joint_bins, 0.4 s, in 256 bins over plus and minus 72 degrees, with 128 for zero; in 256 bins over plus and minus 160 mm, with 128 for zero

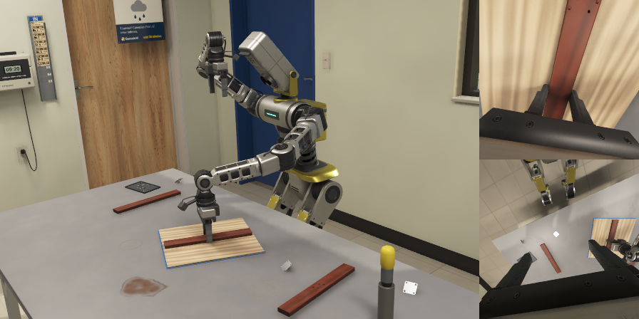R joints 131 15 -78 79 -52 115 -102, 339 -35 1223, 0 0 -100, 0 100 0, 110. L joints 74 35 -81 51 -101 82 3, 576 313 781, 0 0 -100, -23 -97 0, 40. Torso joints 350. Base. Camera 1183 1788 1529, -43 -85 -29, -88 47 -5

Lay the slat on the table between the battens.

128 128 128 128 128 128 128 255 130 130 128 131 128 131 130 70 128 128 128 128
